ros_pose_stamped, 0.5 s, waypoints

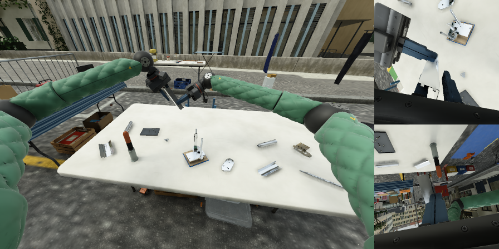R 795 155 360, -37 78 -50, -91 -42 0, 0. L 790 202 393, 22 -46 -86, -53 68 -50, 24. Base. Camera 153 16 654, 82 12 -56, 14 -99 0
right_pose: {position: {x: 0.7955, y: 0.1552, z: 0.3604}, orientation: {x: -0.732, y: 0.466, z: 0.420, w: 0.266}}
right_gripper: {position: 0.0000}
left_pose: {position: {x: 0.7905, y: 0.2017, z: 0.3928}, orientation: {x: -0.302, y: 0.915, z: -0.264, w: 0.035}}
left_gripper: {position: 0.0241}
base: {forward: 0.0000, left: 0.0000, turn_left: 0.000}

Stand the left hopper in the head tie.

right_pose: {position: {x: 0.7955, y: 0.1553, z: 0.3600}, orientation: {x: -0.731, y: 0.466, z: 0.421, w: 0.266}}
right_gripper: {position: 0.0003}
left_pose: {position: {x: 0.7914, y: 0.2005, z: 0.3920}, orientation: {x: -0.302, y: 0.915, z: -0.264, w: 0.035}}
left_gripper: {position: 0.0008}
